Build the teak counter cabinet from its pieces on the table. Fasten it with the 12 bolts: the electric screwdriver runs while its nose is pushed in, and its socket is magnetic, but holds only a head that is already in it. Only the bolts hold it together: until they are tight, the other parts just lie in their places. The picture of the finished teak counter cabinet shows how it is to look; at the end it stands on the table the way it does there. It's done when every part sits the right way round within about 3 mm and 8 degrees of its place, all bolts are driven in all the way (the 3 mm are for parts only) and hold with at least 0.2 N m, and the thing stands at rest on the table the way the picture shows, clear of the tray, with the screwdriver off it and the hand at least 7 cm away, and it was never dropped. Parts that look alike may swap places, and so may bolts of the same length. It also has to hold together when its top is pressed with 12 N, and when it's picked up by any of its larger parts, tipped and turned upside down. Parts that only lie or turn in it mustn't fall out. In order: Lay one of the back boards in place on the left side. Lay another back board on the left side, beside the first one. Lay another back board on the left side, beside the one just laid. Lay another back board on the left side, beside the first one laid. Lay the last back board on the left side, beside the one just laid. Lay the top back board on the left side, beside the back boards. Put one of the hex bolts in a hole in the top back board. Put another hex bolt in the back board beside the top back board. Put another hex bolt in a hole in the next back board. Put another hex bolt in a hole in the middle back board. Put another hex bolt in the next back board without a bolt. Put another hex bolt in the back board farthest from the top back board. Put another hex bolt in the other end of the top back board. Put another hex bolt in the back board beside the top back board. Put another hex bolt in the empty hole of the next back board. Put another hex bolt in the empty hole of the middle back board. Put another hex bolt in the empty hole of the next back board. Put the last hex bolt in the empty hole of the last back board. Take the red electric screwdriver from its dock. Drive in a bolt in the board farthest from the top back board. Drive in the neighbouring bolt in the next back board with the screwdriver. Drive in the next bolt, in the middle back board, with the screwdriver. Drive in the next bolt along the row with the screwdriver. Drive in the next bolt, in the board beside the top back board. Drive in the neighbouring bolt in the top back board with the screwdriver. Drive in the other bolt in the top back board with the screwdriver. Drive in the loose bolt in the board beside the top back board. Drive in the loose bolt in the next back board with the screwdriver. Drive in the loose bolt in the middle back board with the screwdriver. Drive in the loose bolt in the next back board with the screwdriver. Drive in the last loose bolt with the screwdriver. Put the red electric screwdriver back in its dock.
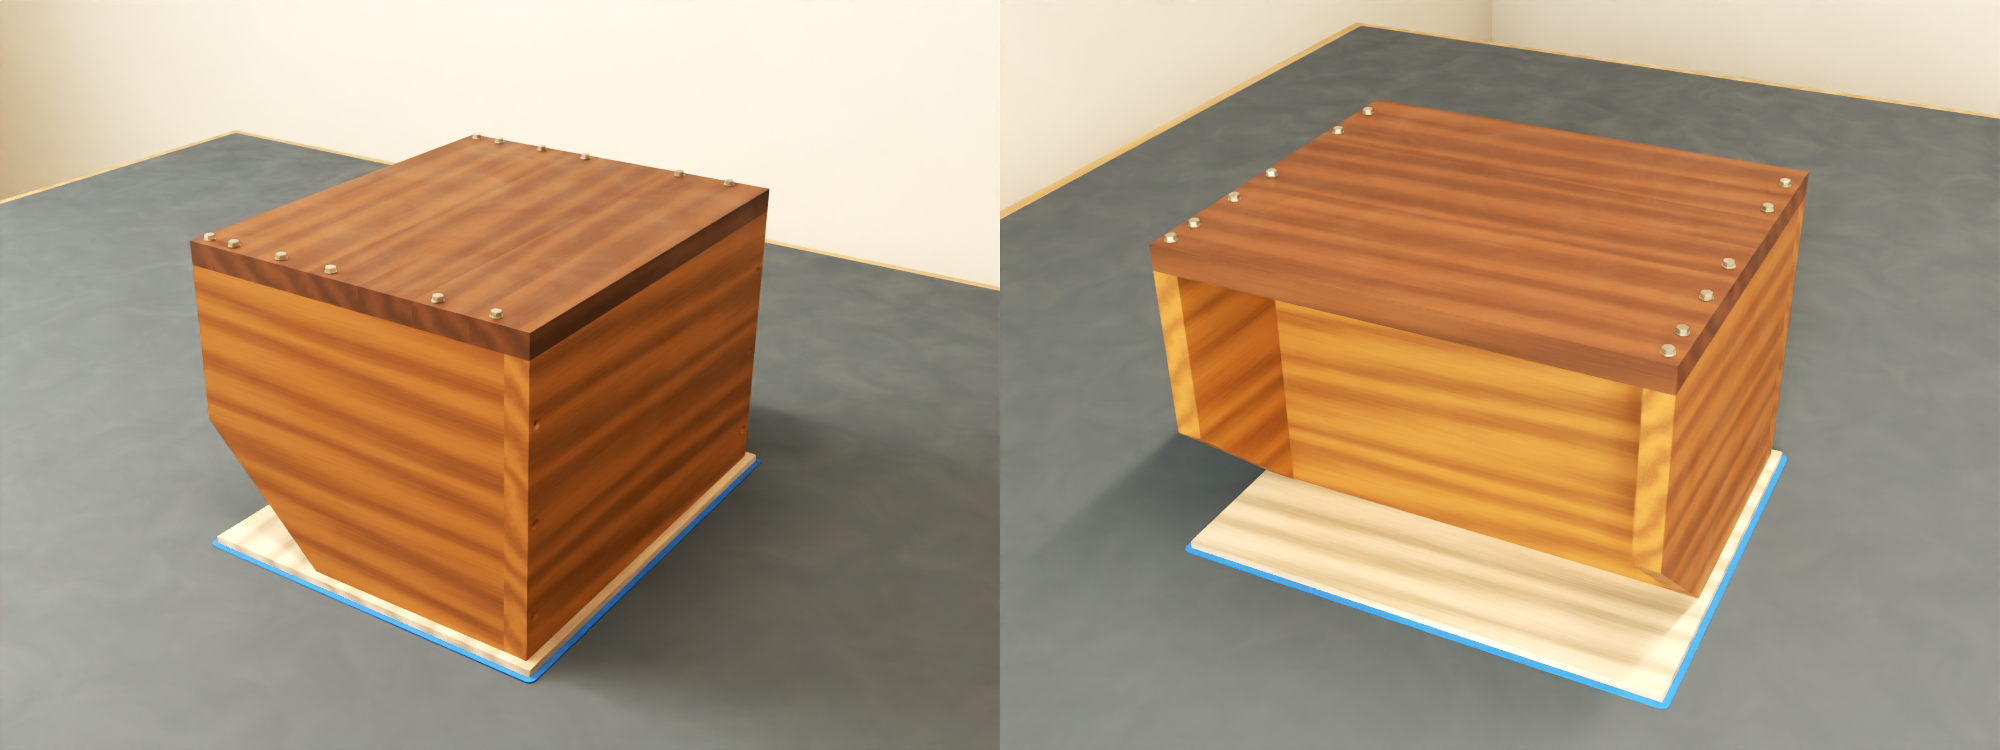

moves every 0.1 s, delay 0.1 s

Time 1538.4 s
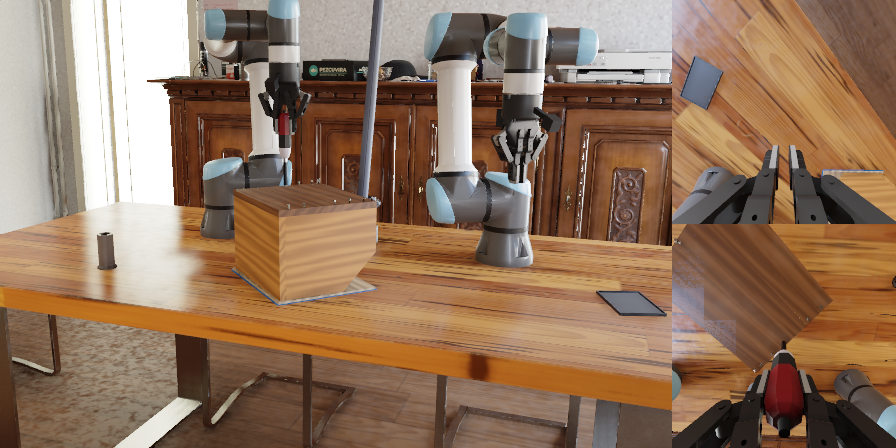C513 R470541677500600500405500530030 L591556585500600500412500453010

R500504500
hold
R500505500
hold
hold
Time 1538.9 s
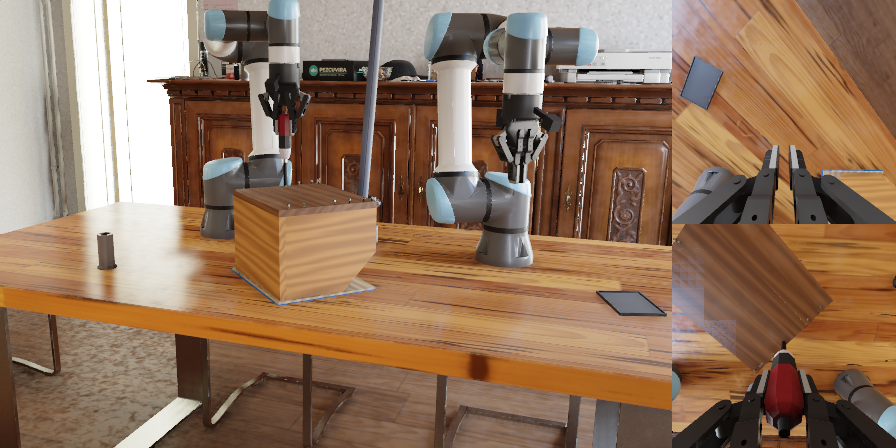C513 R470542677500600500405500530030 L591556585500600500412500453010

hold
hold
hold
hold
hold
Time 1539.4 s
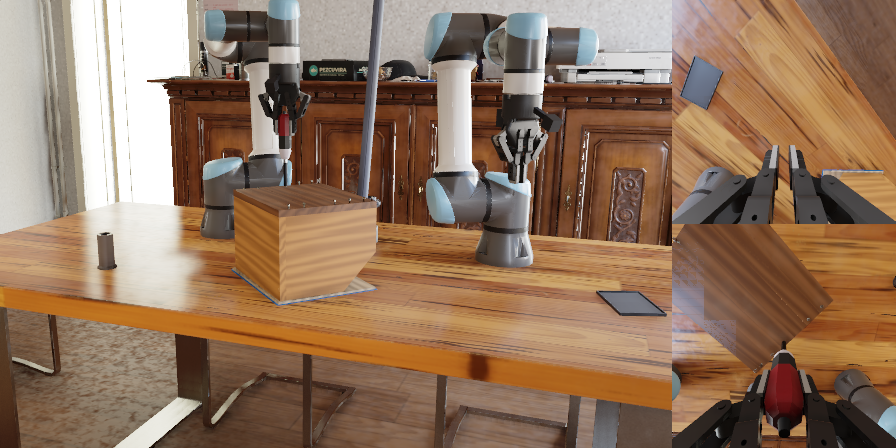C513 R470542677500600500405500530030 L591556585500600500412500453010

R500504500
hold
hold
R500504500
hold
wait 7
